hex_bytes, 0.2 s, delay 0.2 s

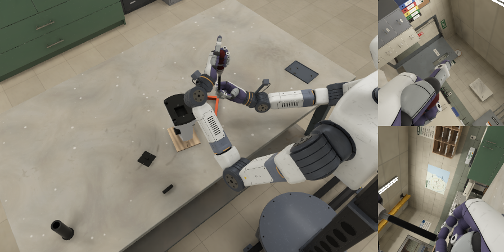R 61 932 831, -73 -42 -54, -57 -4 82, 0, tips 17 40 106, 19 53 107, 7 44 67, -10 41 60, -21 40 55. L 126 741 844, 95 -18 27, 30 16 -94, 0, tips 68 -94 79, 22 -39 77, 5 -36 73, -11 -32 68, -29 -43 73. Base. Camera 1165, -5 81 58, 100 6 0

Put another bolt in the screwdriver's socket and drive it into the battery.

7CF7FE7ED800800800FFF800800800800800800800800800800800800800800800800800800800800800FFF800800800800800800800800800800800800800800800800800800
